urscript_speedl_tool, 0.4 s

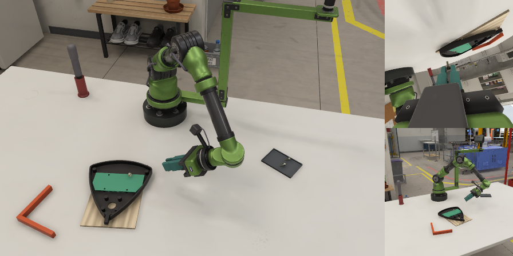R -70 783 708, -81 51 30, -44 -18 -88, 11. Camera 878, 0 67 74, 100 0 0

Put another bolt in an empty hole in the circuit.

speedl(in_tool([-0.027, 0.130, 0.157, -0.06, -0.49, -0.38]), a=5)
rq_move(241)
